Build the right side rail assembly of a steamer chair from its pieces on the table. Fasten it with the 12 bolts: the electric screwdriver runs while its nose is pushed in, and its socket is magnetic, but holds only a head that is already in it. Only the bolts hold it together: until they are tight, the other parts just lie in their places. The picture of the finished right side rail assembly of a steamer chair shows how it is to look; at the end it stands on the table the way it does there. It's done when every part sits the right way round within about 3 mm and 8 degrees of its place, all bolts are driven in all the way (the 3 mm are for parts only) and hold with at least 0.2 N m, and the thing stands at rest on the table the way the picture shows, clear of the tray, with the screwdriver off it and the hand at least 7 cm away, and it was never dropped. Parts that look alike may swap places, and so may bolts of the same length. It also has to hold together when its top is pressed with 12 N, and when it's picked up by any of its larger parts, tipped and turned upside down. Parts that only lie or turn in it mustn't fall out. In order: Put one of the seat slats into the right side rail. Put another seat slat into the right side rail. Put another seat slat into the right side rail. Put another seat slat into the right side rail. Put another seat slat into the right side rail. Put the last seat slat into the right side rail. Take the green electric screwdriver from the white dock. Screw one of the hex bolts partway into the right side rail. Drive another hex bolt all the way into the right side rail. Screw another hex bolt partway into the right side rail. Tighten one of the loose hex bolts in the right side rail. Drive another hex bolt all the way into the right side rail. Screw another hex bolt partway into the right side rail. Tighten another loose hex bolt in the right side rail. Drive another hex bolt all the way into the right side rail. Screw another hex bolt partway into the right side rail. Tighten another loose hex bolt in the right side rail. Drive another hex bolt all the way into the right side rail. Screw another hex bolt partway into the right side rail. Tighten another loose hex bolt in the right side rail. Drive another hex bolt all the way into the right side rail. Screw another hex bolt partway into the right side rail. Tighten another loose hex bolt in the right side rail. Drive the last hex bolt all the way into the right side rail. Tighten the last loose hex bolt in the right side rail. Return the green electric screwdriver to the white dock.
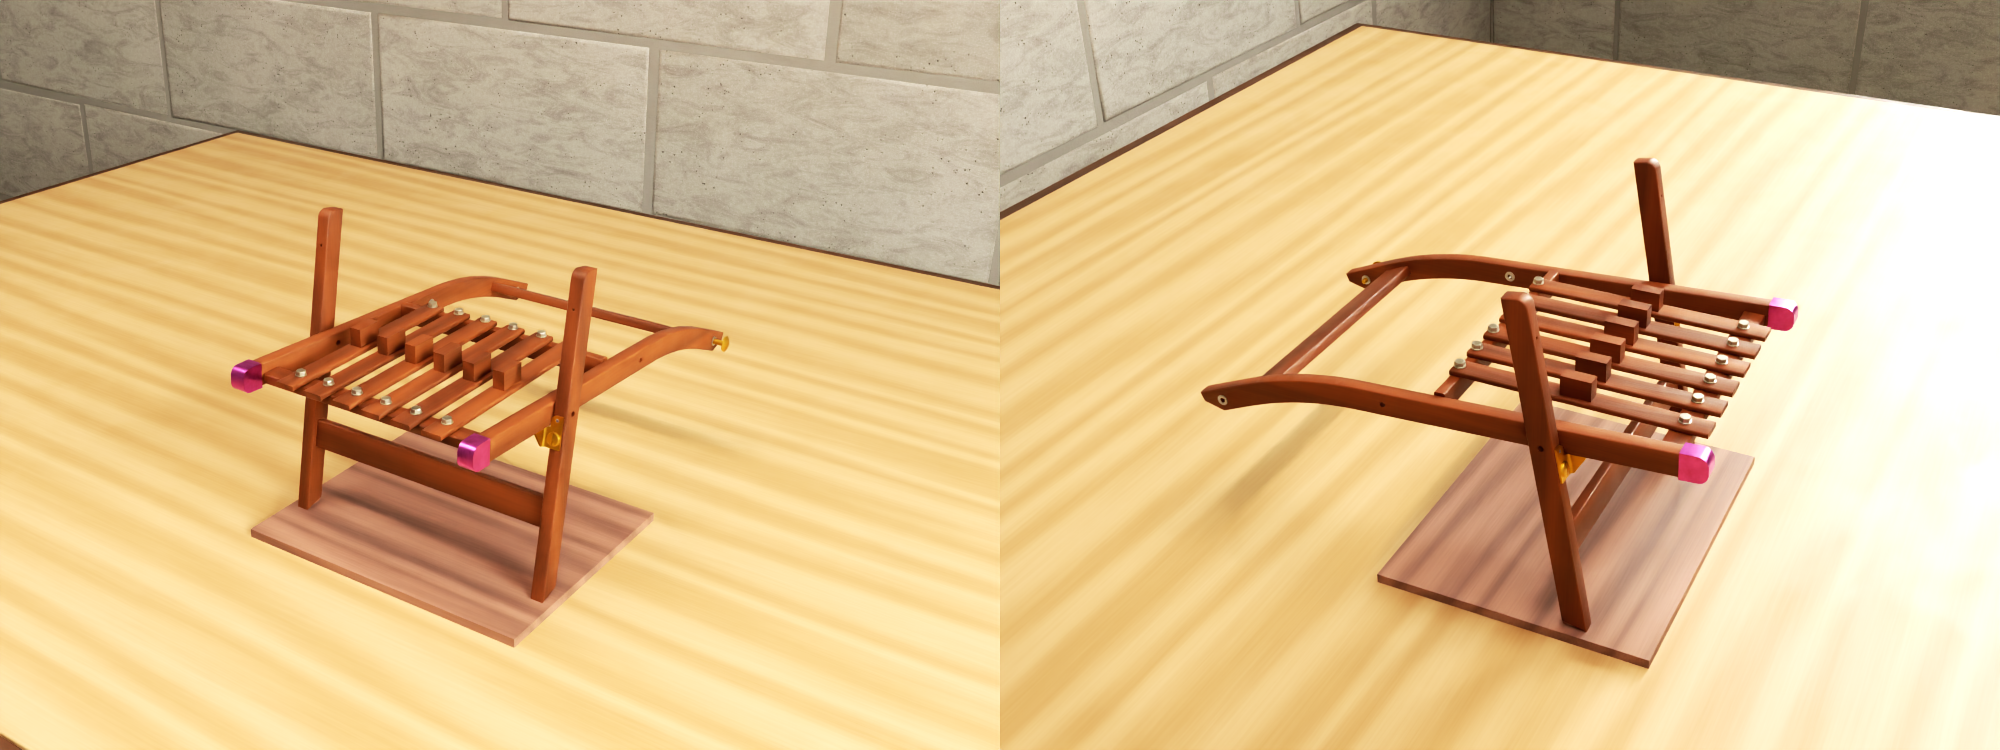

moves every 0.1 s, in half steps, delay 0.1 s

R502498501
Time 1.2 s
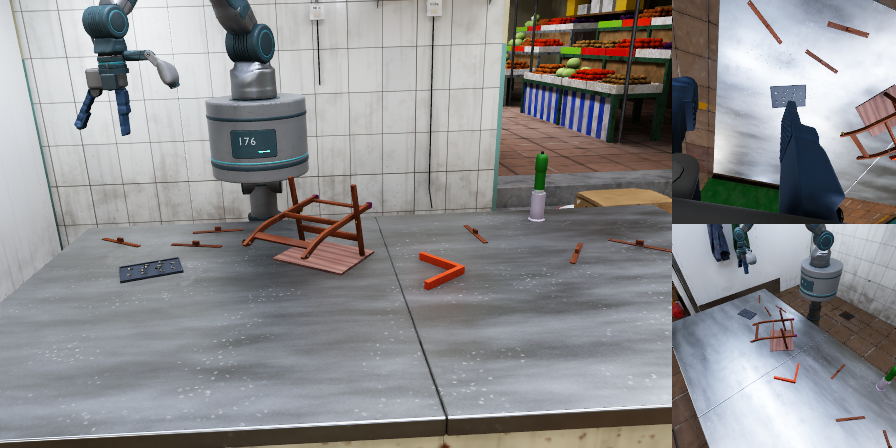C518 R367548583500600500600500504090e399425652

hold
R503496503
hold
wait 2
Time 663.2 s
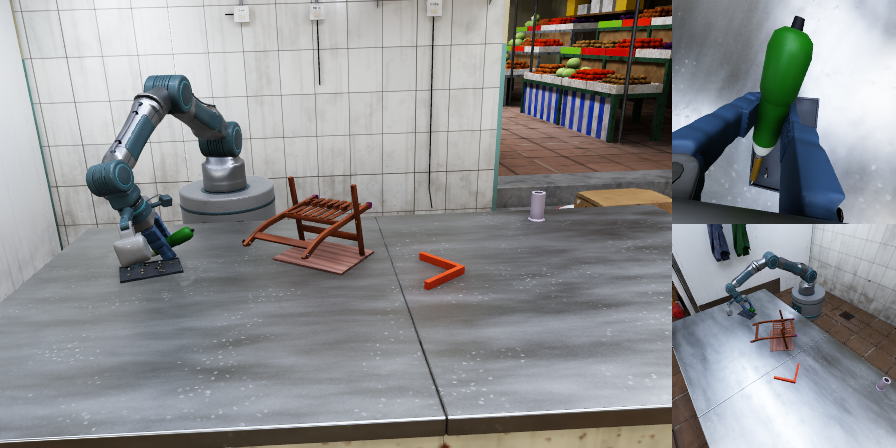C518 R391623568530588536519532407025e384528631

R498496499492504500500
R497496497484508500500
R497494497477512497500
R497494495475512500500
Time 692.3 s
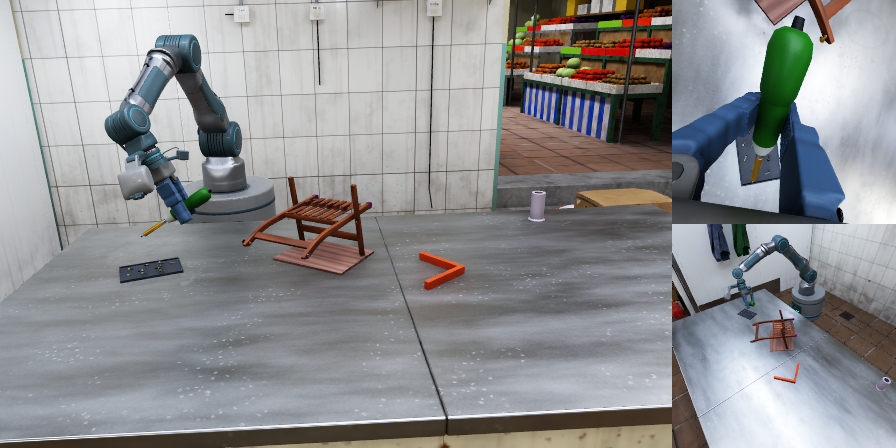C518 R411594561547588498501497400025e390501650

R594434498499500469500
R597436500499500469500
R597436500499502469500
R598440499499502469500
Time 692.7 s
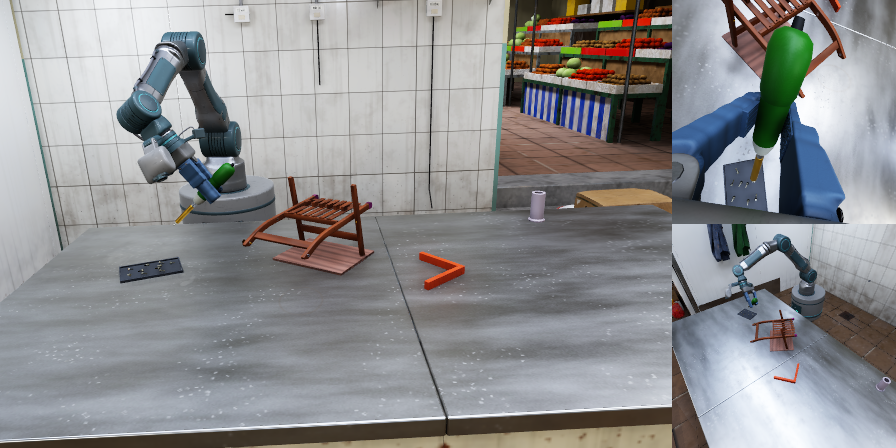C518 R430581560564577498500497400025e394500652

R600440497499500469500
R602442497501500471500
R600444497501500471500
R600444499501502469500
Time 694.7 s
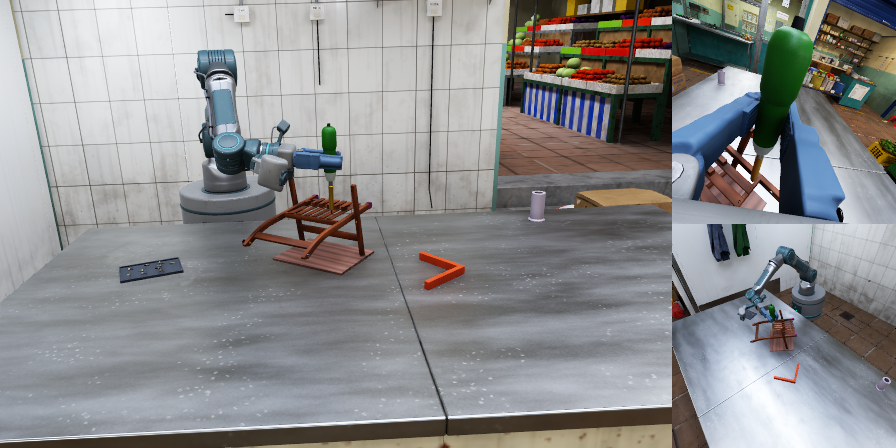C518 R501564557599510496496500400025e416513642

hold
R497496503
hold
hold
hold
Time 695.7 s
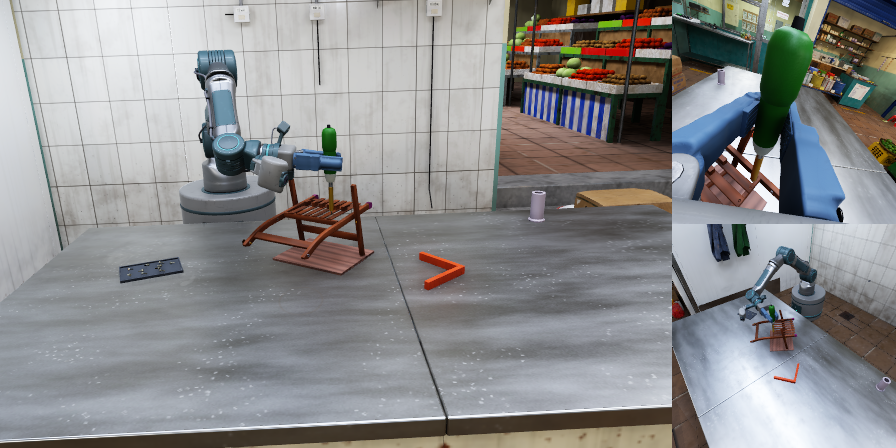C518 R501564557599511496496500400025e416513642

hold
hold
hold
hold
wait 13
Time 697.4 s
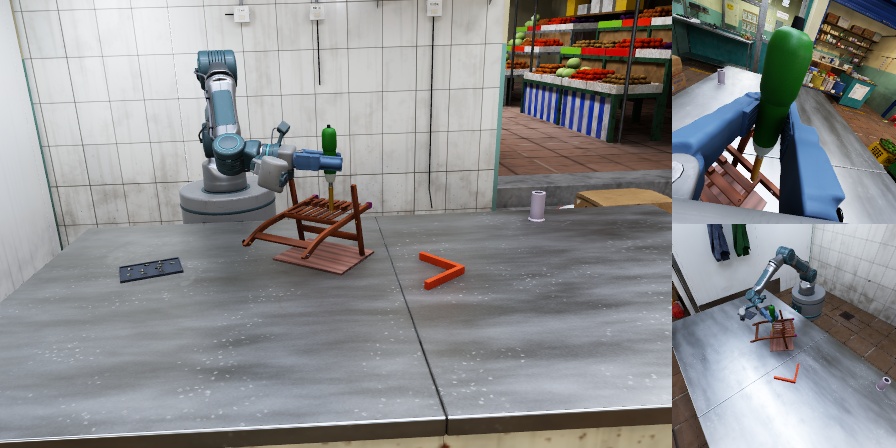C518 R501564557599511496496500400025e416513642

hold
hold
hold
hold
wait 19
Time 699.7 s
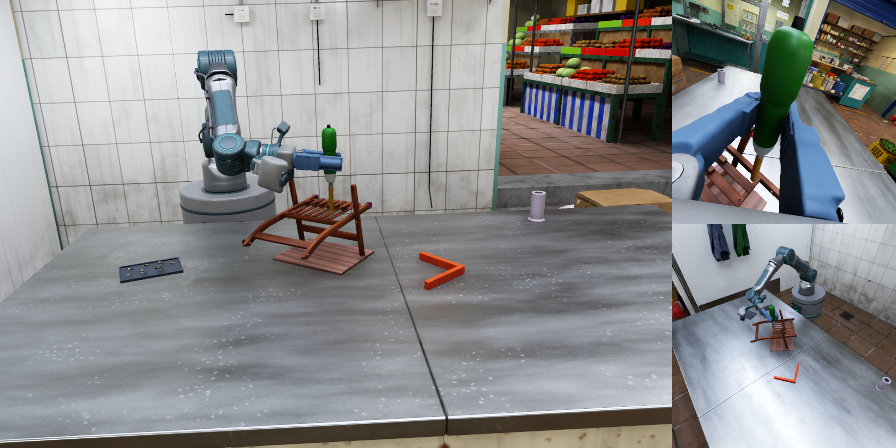C518 R501564557599511496496500400025e416513642

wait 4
R495500503
R491504504
R491504504
R495502503
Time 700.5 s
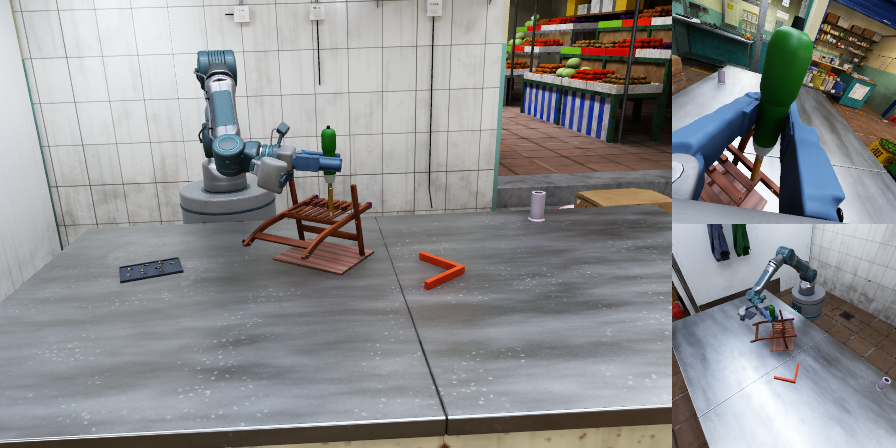C518 R500565557599511496496500400025e415513642

R497500503
hold
hold
hold
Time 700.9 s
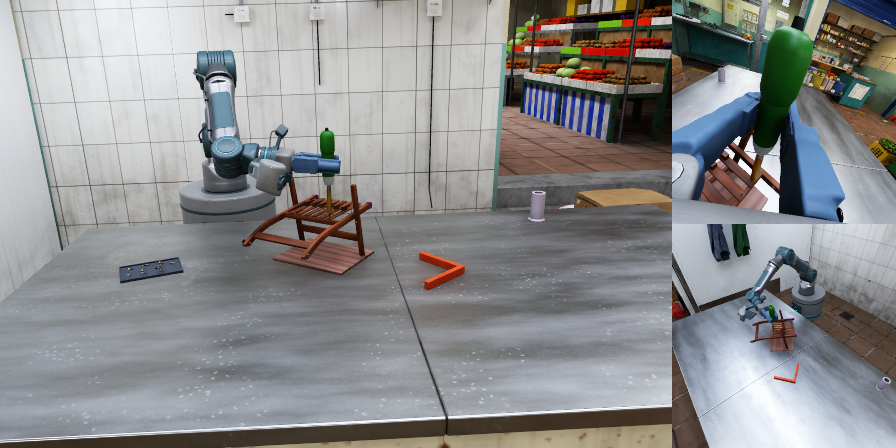C518 R499566557599511496496500400025e415513642

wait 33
R497498503
R497500503
R497502503
hold
R499498502
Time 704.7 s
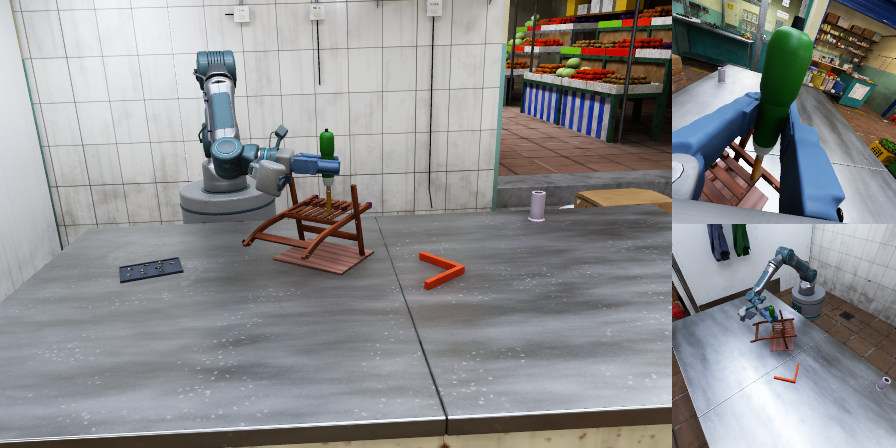C518 R499567557599511496496500400025e415514641

R497498503
hold
hold
R497498503
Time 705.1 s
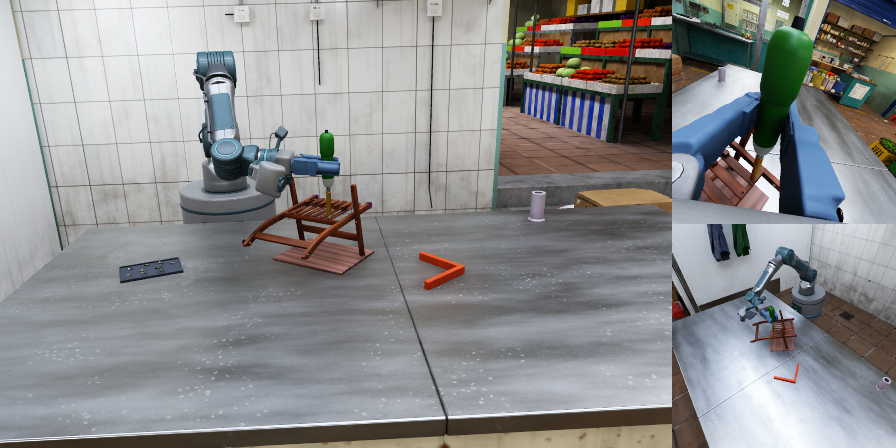C518 R499567557599510496496500400025e415514641

hold
R497500503
R497500503
hold
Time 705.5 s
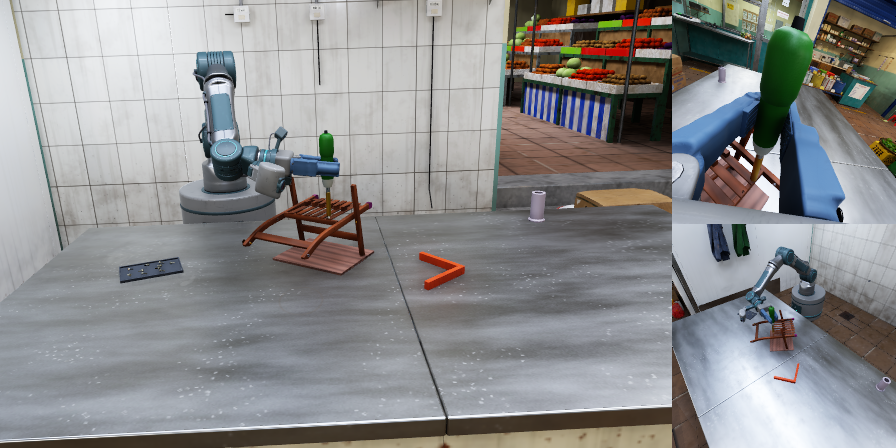C518 R499568557599511496496500400025e415514641

R498500500
hold
R499496502
hold
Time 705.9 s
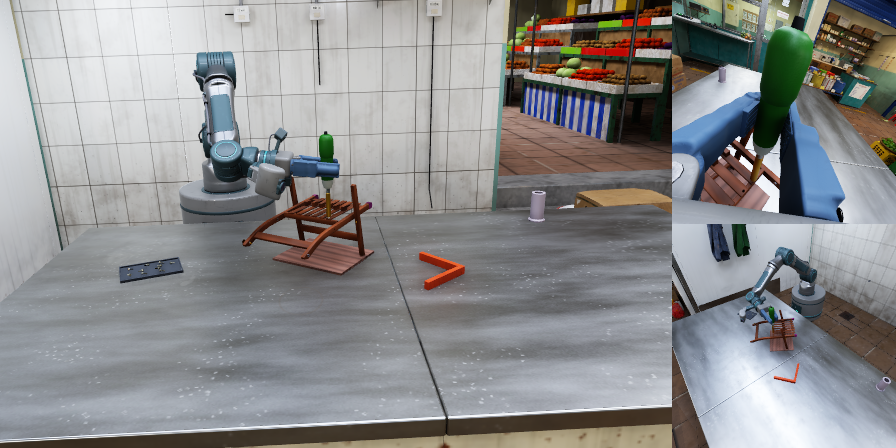C518 R499568557599511496496500400025e415514641

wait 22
R497496503
hold
R495496503
hold
hold
R497498503500500500500
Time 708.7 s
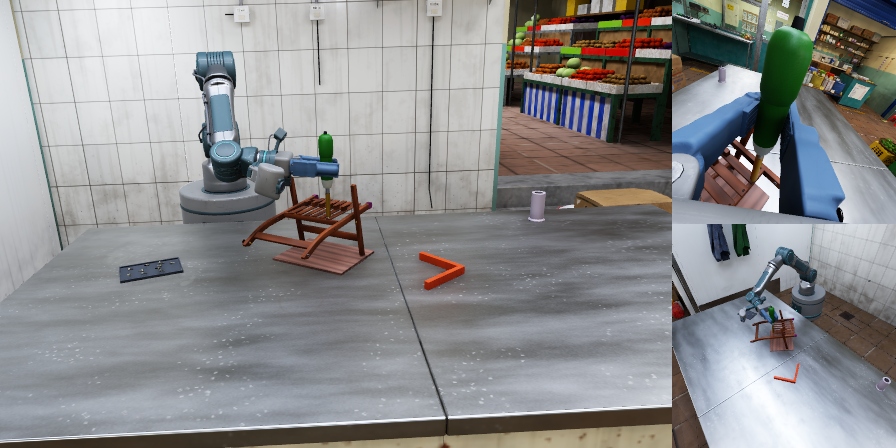C518 R498568557599510496496500400025e415514641

hold
hold
hold
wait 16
R499500502
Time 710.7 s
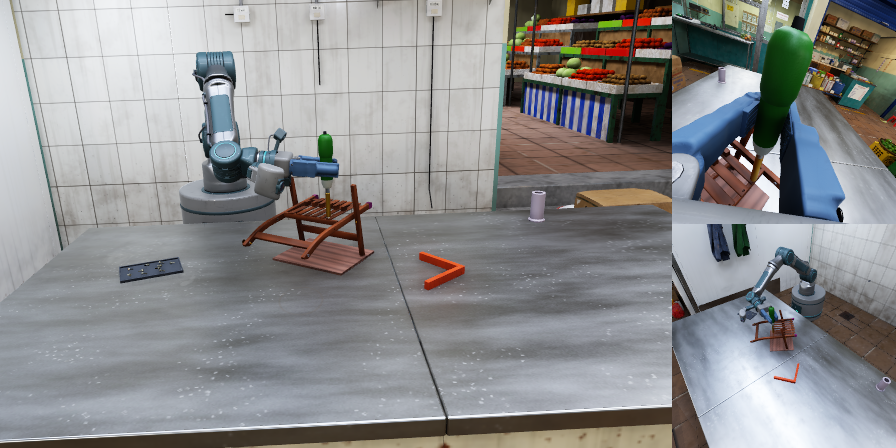C518 R498568557599510496495500400025e415514641

R499504502
hold
R497504503
R497504503
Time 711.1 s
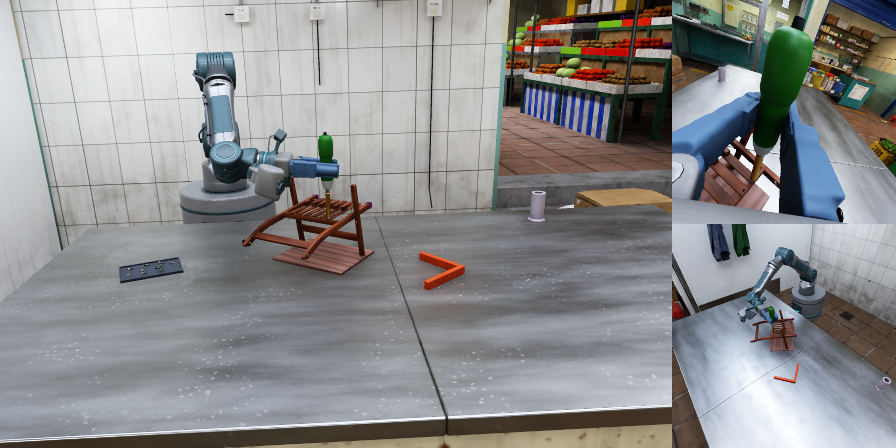C518 R498568557599510496496500400025e415514641

R498506500
hold
hold
R497502503
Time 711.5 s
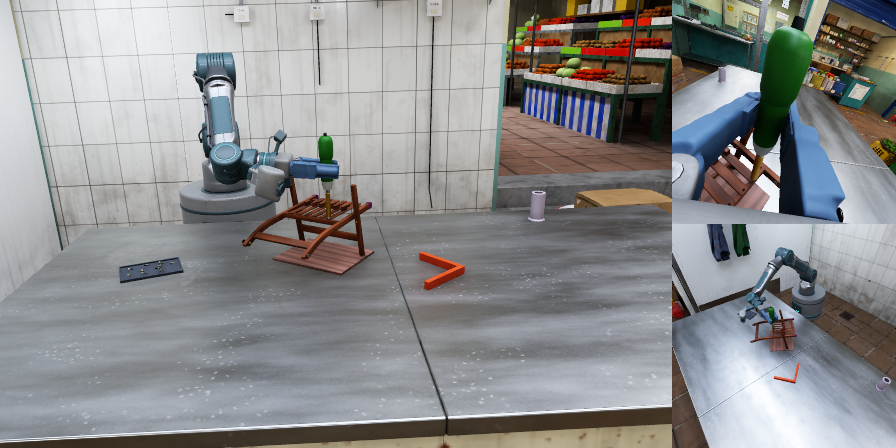C518 R498569557599510496496500400025e415515640

hold
R497504503
hold
hold
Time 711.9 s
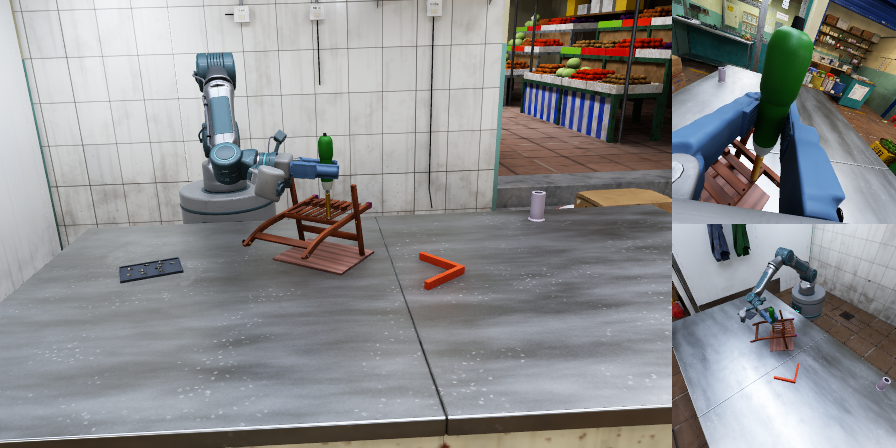C518 R498569557599509496496500400025e415515640

R499502502
hold
hold
R497504503
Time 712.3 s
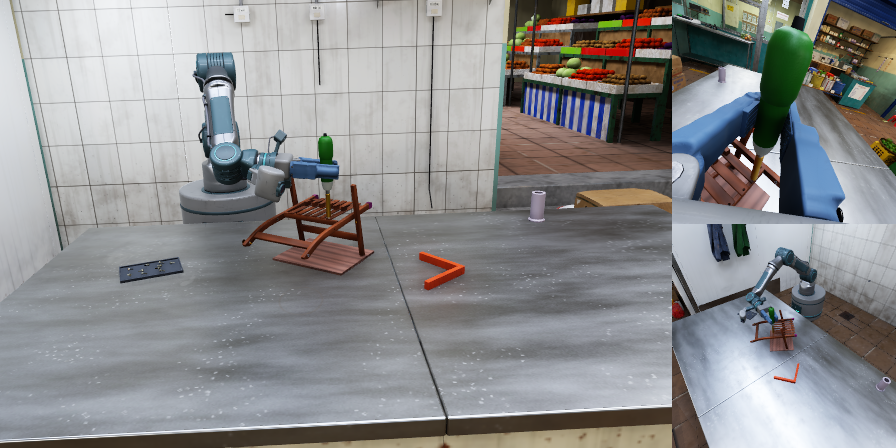C518 R498569557599510496496500400025e415515640

hold
hold
hold
hold
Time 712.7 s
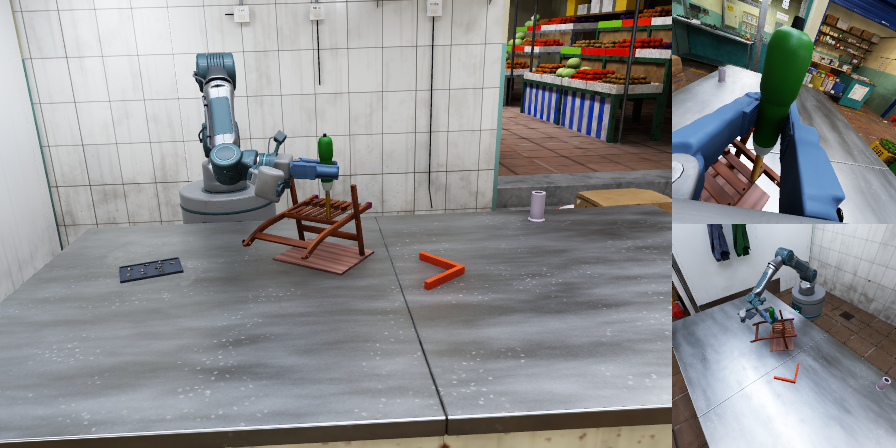C518 R498569557599509496496500400025e415515640

hold
hold
R499504502
hold
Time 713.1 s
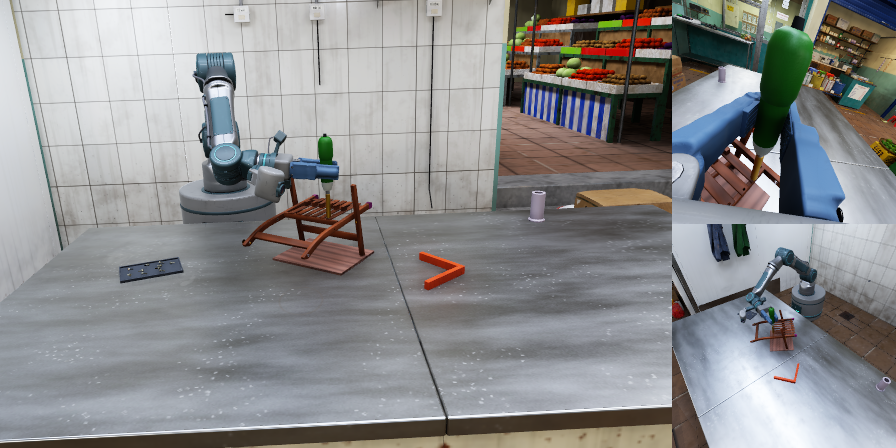C518 R498569557599509496496500400025e415515640

hold
hold
hold
R497504503
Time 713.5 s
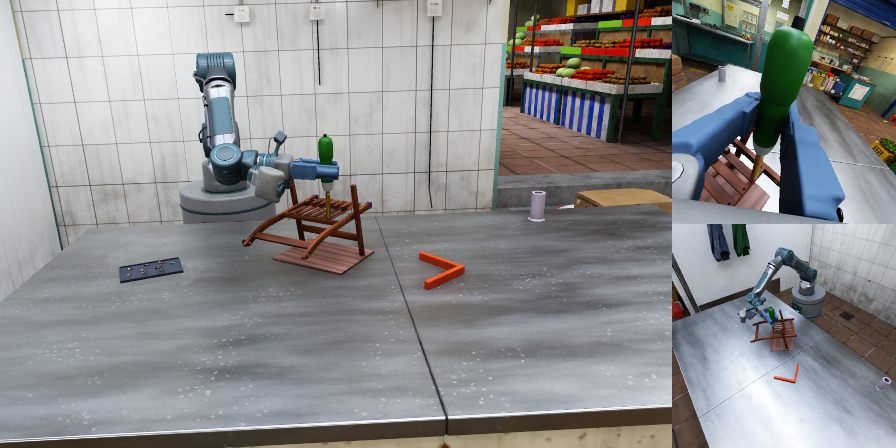C518 R498569557599510496496500400025e415515640

hold
hold
hold
R499504502
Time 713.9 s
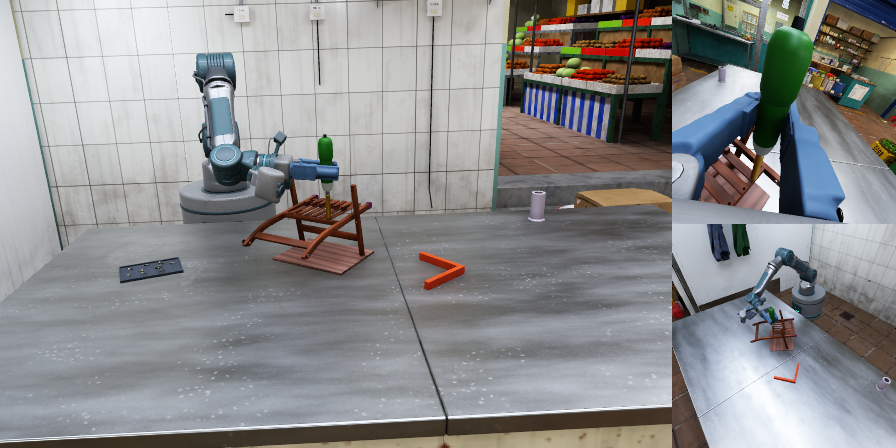C518 R498570557599509496496500400025e415515640

hold
hold
hold
hold
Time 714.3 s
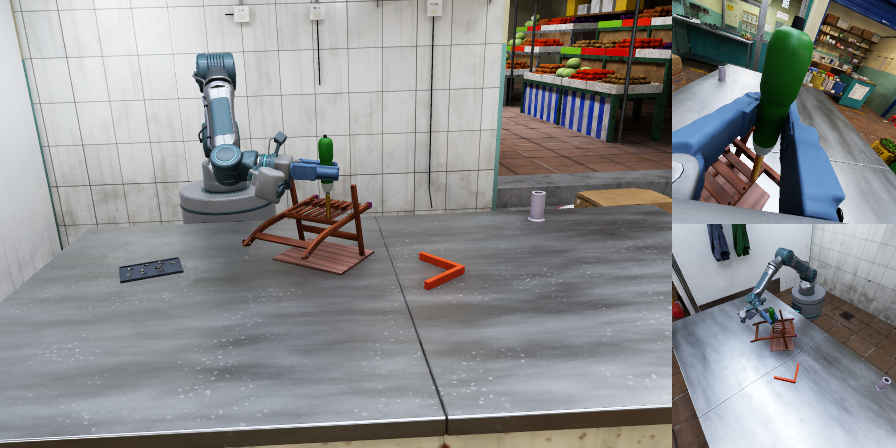C518 R498570557599510496496500400025e415515640

hold
hold
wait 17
R497500503
R497496503
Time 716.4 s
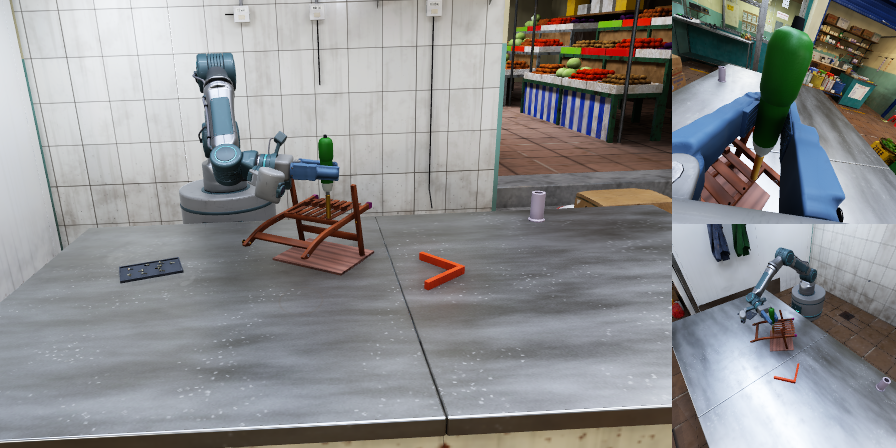C518 R498570557599510496496500400025e415515640

R497494503
R499494502
R503498497505500505500
R508500492511500512500
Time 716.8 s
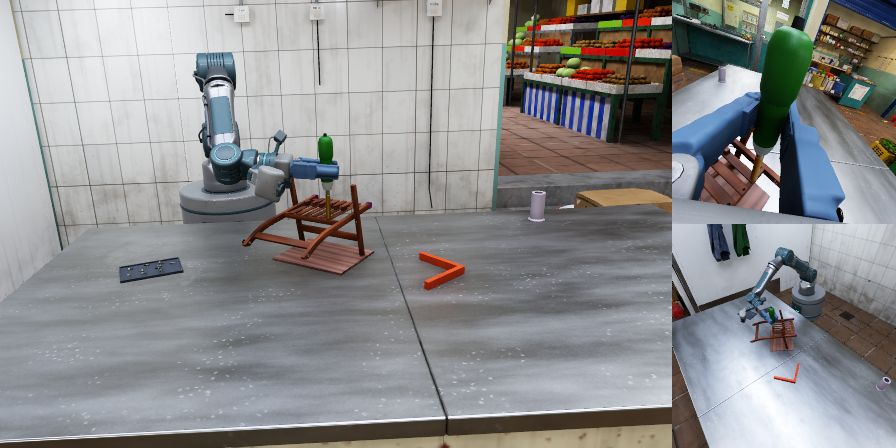C518 R499569557599510496496500400025e415515640

R513504485516500517500
R514506482519500518500
R516510480521502520500
R518512479521502520500
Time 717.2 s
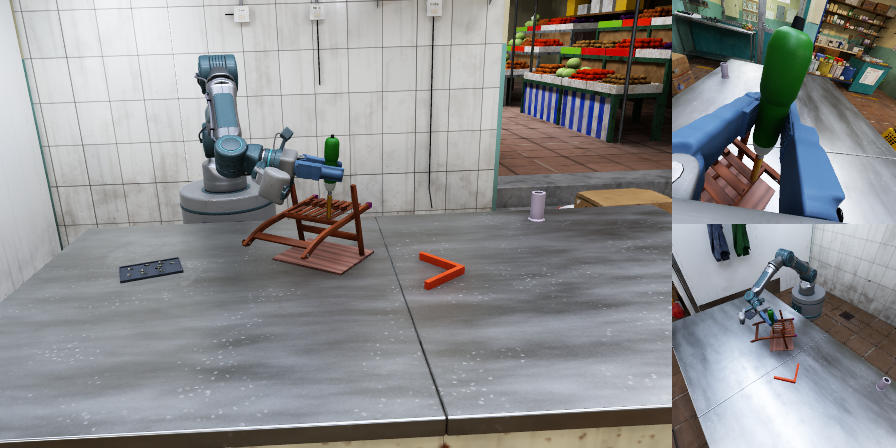C518 R502571554598522499496512401025e417518639

R518514479522502522500
R518514479521500520500
R516514482519500518500
R513510487513502513500
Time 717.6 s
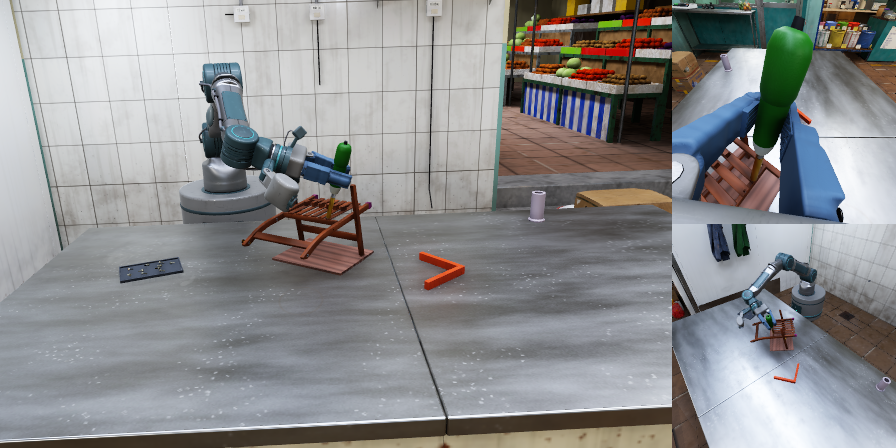C518 R506574549593537504492528404025e421525635

R506504492508502506500
R503498497502500501500
R502494500500500500500
R502488500
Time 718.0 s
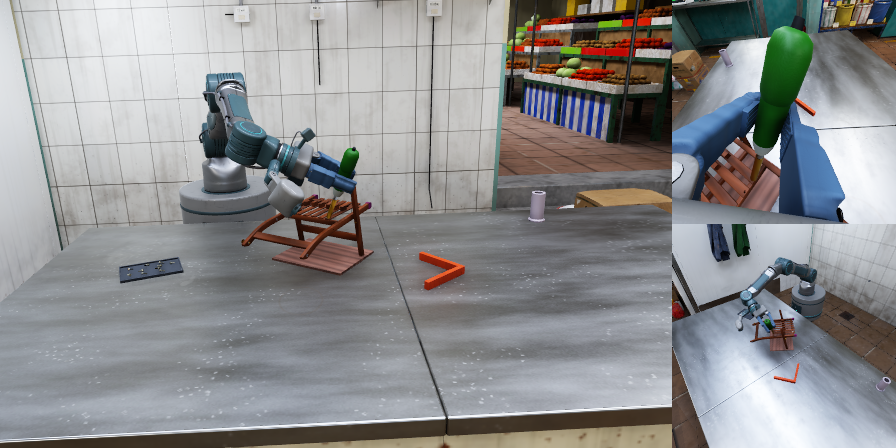C518 R507576547591542506490534406025e422529634

R502480500
R503478497
R507476494
R508478492
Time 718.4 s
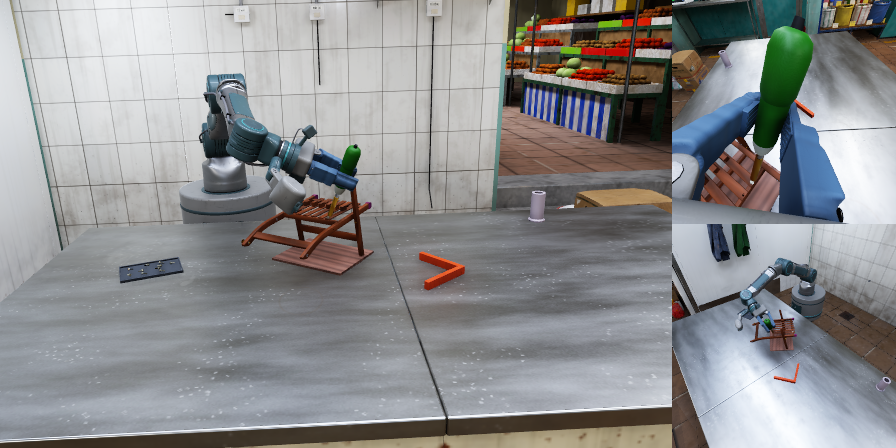C518 R508573547591542505490533406025e422529633

hold
R500492500
hold
hold
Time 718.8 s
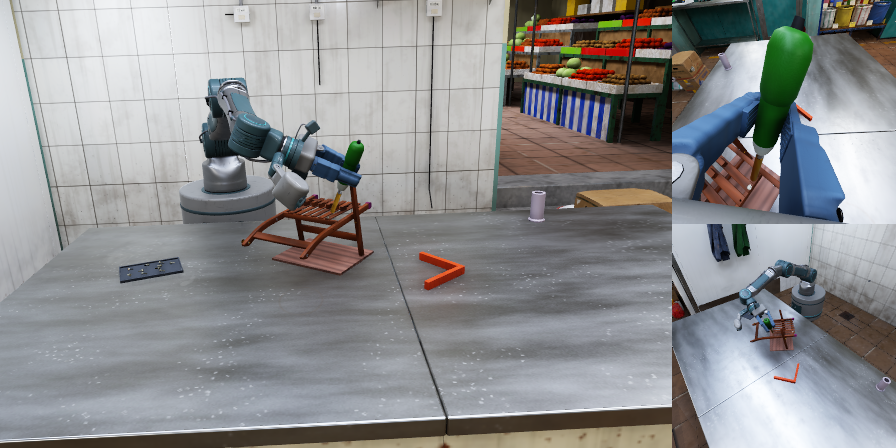C518 R510571545591542505490533406025e423531632

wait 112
R494490508496498501500
R487478515487496505500
R478464528476492512500
R465454545463484519500
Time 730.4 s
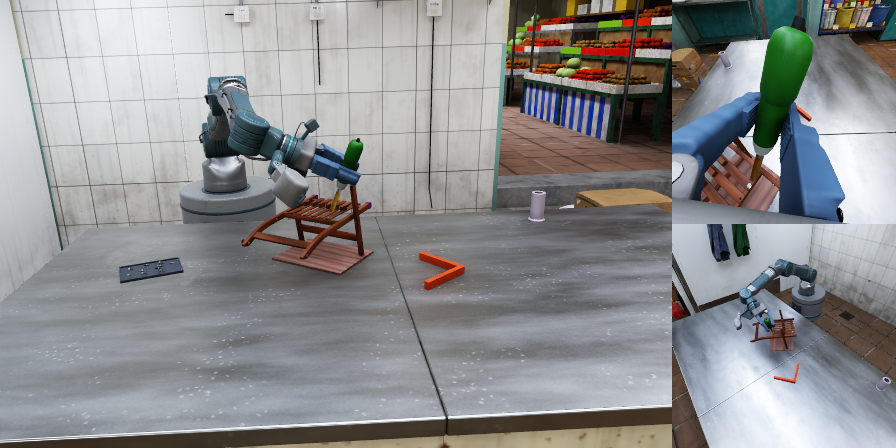C518 R508569547590544504491527404025e422525636

R454456556455478525500
R440464561451474528500
R435478563451470528500
R428494562452466530500
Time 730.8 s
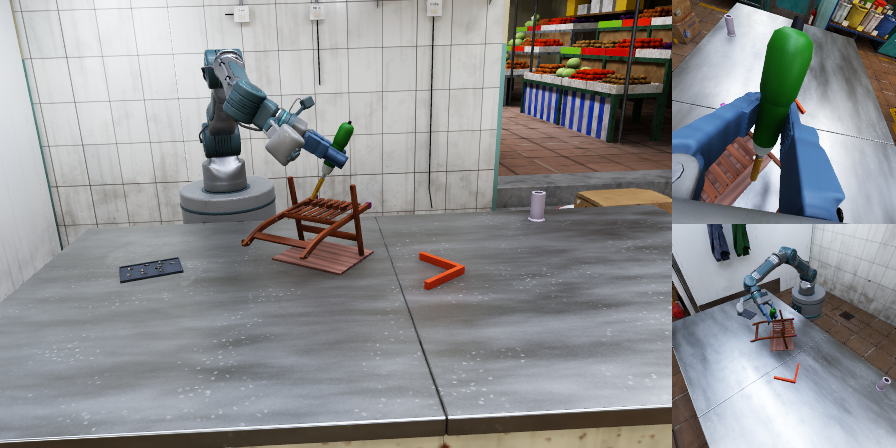C518 R501562556582557501502499400025e420510645

R422506563454462531500
R414514563458460532500
R409522560460458532500
R406528555464456529500
